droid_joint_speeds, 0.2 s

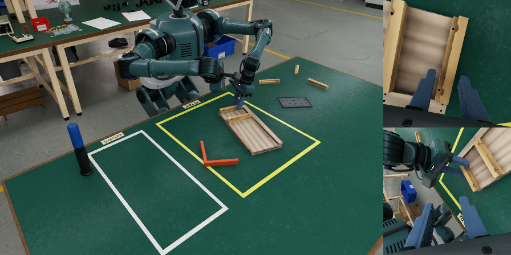R joints 107 56 -99 83 -32 85 -6, 462 -203 988, -21 74 -64, 47 -50 -73, 36. L joints 97 11 -104 85 -70 68 -49, 440 -49 802, -13 -22 -97, -89 46 1, 33. Torso joints 255. Base. Camera 1057 -1053 1535, -54 59 -60, 75 67 -1

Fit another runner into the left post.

[0.00, 0.00, 0.00, 0.00, 0.00, 0.00, 0.00, 0.68, 0.15, 0.11, 0.11, 0.08, 0.10, 0.16, 0.00, 0.62, 0.000, 0.000, 0.000, 0.00]
